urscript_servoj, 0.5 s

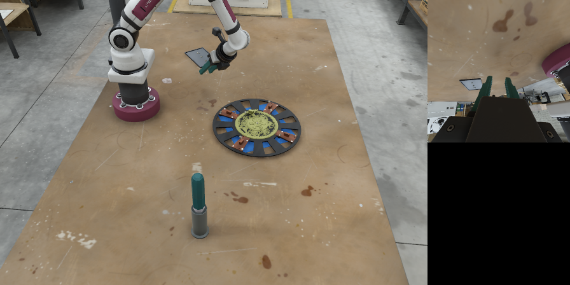R joints -4 37 114 10 75 17, 247 128 857, -49 43 -76, -79 -58 18, 29. Camera 385 -996 1563, -7 72 -69, 100 10 0
servoj([-0.0658, 0.6430, 1.9910, 0.1731, 1.3088, 0.3050])
rq_move(162)

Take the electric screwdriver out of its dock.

servoj([0.1790, 0.4788, 2.0027, -0.1663, 1.3444, 0.4186])
rq_move(143)
